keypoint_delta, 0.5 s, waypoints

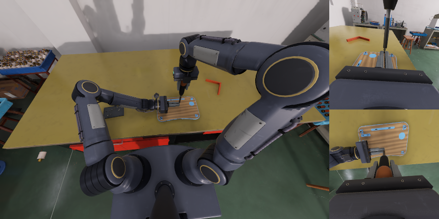R 97 453 408, 0 100 0, 100 0 9, 34. L 88 616 407, 99 8 9, 9 -1 -100, 3. Base. Camera 718, 0 86 51, 100 0 0

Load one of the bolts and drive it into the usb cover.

R500514500510500502489499500 L500500500500500495500500504 B500500500
